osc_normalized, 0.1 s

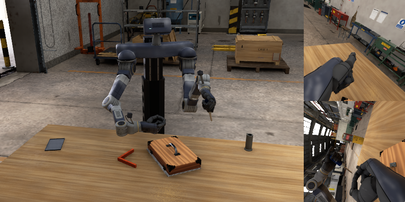R 580 -60 252, -51 80 30, 74 59 -31, 0, tips 17 40 106, 20 51 107, 7 45 63, -10 43 56, -22 42 51. L 673 126 321, 54 -66 -52, -76 -65 5, 0, tips 55 -99 78, 22 -32 66, 5 -33 71, -11 -31 70, -29 -45 76. Base. Camera 2121 -371 946, -92 15 -35, 16 99 -1

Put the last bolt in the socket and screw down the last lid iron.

[0.016, -0.002, 0.021, -0.001, 0.014, 0.005, 1.00, 0.000, 0.000, 0.000, 0.000, 0.000, 0.000, 0.000, 0.000, 0.000, 0.000, 0.000, 0.000, 0.000, 0.000, 0.000, 0.045, -0.038, -0.007, -0.054, -0.043, -0.079, 1.00, 0.000, 0.000, 0.000, 0.000, 0.000, 0.000, 0.000, 0.000, 0.000, 0.000, 0.000, 0.000, 0.000, 0.000, 0.000, 0.000, 0.000, 0.000]
